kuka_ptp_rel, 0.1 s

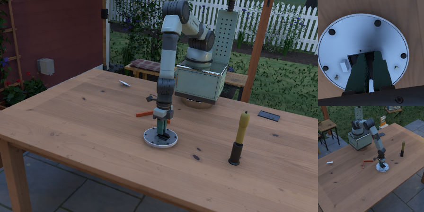R joints 11 58 12 102 -26 23 -62, 481 -47 38, 0 0 -100, -99 15 0, 13. Camera 1514 310 696, -84 -31 -44, -38 92 8

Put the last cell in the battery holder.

PTP_REL {A1 0.02, A2 0.14, A3 -0.01, A4 -0.14, A5 -0.03, A6 0.00, A7 -0.03}
GRIP(7.5)
